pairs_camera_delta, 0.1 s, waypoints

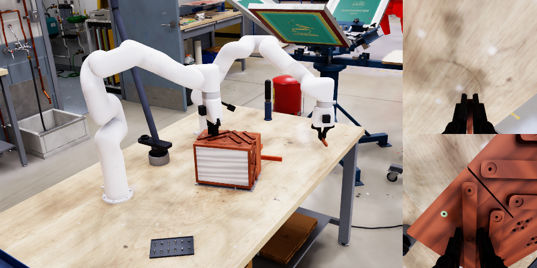R 50 -15 1789, 6 92 39, 43 32 -84, 24. L 588 4 2059, 4 92 39, 100 -5 1, 8. Camera 907, -7 -92 -39

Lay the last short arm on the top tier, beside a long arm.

R: position x=+1 y=-21 z=-10 rotation rx=+0.2 ry=+0.0 rz=-0.2 grip=-2 | L: position x=-76 y=-18 z=-67 rotation rx=-2.3 ry=-15.1 rz=+11.9 grip=-7
